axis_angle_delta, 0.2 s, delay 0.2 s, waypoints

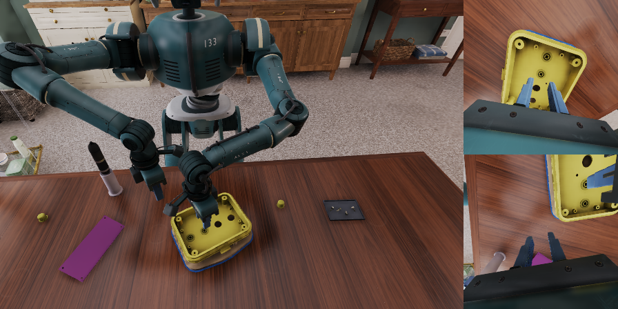R 429 -119 892, 0 0 -100, 87 49 0, 30. L 507 13 854, 1 1 -100, -87 -49 -1, 30. Base. Camera 897 65 1462, -73 6 -68, 8 100 0

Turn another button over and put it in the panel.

right position: 0.1 0.0 0.0; rotation: 0.70 0.21 -0.69 0.2
left position: -0.4 1.0 0.5; rotation: 0.71 -0.70 0.09 0.1; gripper: 5.8
